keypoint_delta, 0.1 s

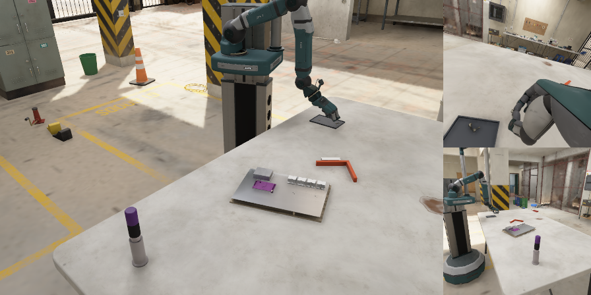R 501 759 1629, 38 90 21, 48 0 -88, 0, tips 17 38 106, 19 51 108, 7 44 69. Base. Camera 815, -2 48 88, 100 4 0

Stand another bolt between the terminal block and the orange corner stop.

R490502451510498491506498489t500501499i500499498m500500500 B500500500
